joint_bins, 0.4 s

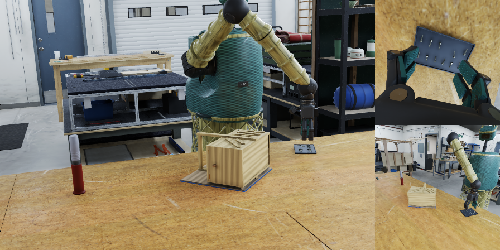R joints 123 -4 46 110 -62 -40 23, 564 169 72, 0 0 -100, -90 43 0, 83. Torso joints 611. Base. Camera 2424 -895 626, -94 25 -22, 26 96 -5

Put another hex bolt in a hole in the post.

130 132 121 141 119 134 131 62 127 128 128 128
